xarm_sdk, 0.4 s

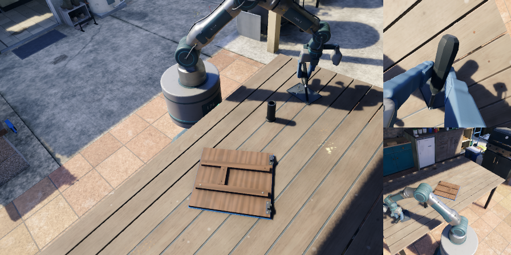R 517 356 817, -12 -1 -99, 74 67 -9, 29. Base. Camera 1053 -800 1770, -57 40 -72, 69 71 -15
arm.set_servo_cartesian([517.3, 355.5, 817.3, -174.5, -4.5, 131.8])
arm.set_gripper_position(272)
base.move(0.0, 0.0, 0.0)

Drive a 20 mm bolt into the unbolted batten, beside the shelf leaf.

arm.set_servo_cartesian([515.4, 353.7, 812.7, -158.4, -5.8, 137.3])
arm.set_gripper_position(0)
